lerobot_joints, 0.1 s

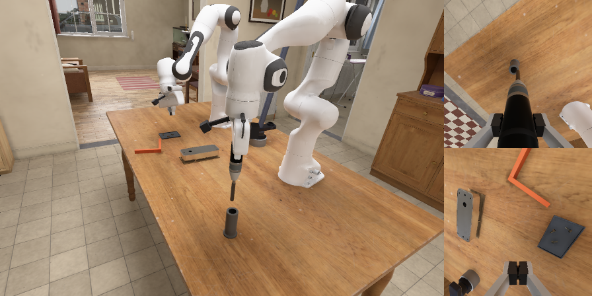R joints -7 -8 24 156 46 33 -38, 438 -227 165, 0 36 -93, 27 -90 -34, 3. L joints 5 -12 -23 136 -6 56 -45, 506 510 305, 0 0 -100, -51 -86 0, 37. Camera 879 1028 630, -47 -76 -45, -87 50 6
{"right_j1.pos": -7.0, "right_j2.pos": -7.9, "right_j3.pos": 23.8, "right_j4.pos": 156.3, "right_j5.pos": 45.7, "right_j6.pos": 33.4, "right_j7.pos": -38.1, "right_grip.pos": 3, "left_j1.pos": 4.9, "left_j2.pos": -12.3, "left_j3.pos": -22.6, "left_j4.pos": 135.5, "left_j5.pos": -5.8, "left_j6.pos": 56.0, "left_j7.pos": -44.7, "left_grip.pos": 46}

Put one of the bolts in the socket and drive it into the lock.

{"right_j1.pos": -5.2, "right_j2.pos": -7.5, "right_j3.pos": 23.3, "right_j4.pos": 155.3, "right_j5.pos": 58.3, "right_j6.pos": 37.7, "right_j7.pos": -31.3, "right_grip.pos": 0, "left_j1.pos": 7.1, "left_j2.pos": -16.5, "left_j3.pos": -20.1, "left_j4.pos": 136.8, "left_j5.pos": -6.9, "left_j6.pos": 58.8, "left_j7.pos": -48.0, "left_grip.pos": 34}
